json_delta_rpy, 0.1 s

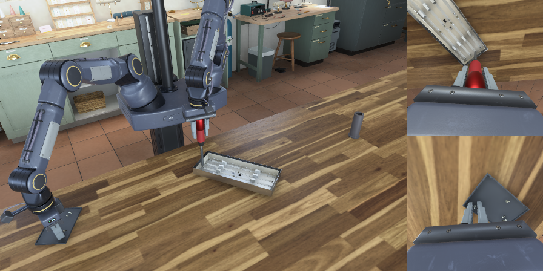R 461 -584 25, -2 5 -100, -97 -26 0, 10. L 384 -43 169, -6 1 -100, -16 -99 0, 35. Base. Camera 1233 -435 742, -76 37 -53, 46 89 -6

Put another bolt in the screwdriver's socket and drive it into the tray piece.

{"right": {"position": {"x": 0.0, "y": -0.5, "z": -2.6}}, "left": {"position": {"x": 0.0, "y": 0.0, "z": -0.6}, "grip": 0.23}}
